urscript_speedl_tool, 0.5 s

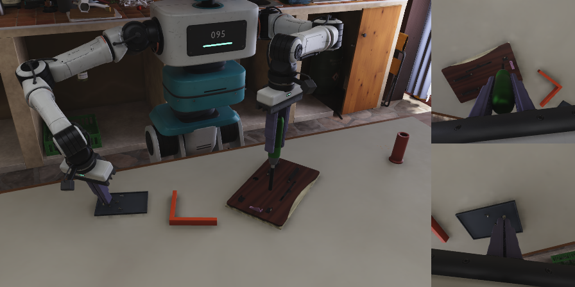R -299 733 899, 13 93 34, -95 2 32, 2. L 166 547 901, 0 100 0, -71 0 -70, 32. Base. Camera 774, 1 52 85, 100 -2 0

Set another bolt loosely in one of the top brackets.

speedl(in_tool([-0.053, -0.171, -0.006, 0.28, -0.04, -0.99]), a=5) # right
rq_move(255) # right
speedl(in_tool([0.000, 0.000, 0.000, 0.00, 0.00, 0.00]), a=5) # left
rq_move(254) # left
set_base([0.000, 0.000, 0.000])
